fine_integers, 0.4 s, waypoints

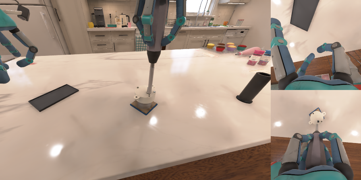R 401 -69 225, 1 4 -100, -57 -82 -3, 25, tips 0 -17 122, 20 0 122, 0 21 122, -18 0 122. L 406 255 168, 0 1 -100, 57 -82 -1, 13, tips 0 13 111, 96 0 109, 0 -14 111, -96 0 109. Base. Head -5 35. Camera 165 -7 258, 82 -7 -58, -8 -100 0
40141,-6911,22538,-29641,9298,88,2474,0,-1679,12208,1954,0,12207,0,2135,12159,-1849,0,12203,40580,25517,16831,-29894,-9320,-4,1335,0,1313,11120,9587,0,10865,0,-1362,11082,-9625,0,10857,0,0,0,-849,6117

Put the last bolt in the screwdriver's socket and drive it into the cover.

40155,-7003,22371,-29637,9303,86,982,0,1210,10020,-2046,-300,8907,0,-1782,9234,2252,-300,8402,40569,25510,16840,-29894,-9319,-6,1330,0,1325,11124,9584,0,10859,0,-1373,11077,-9621,0,10869,0,1,0,-822,6117
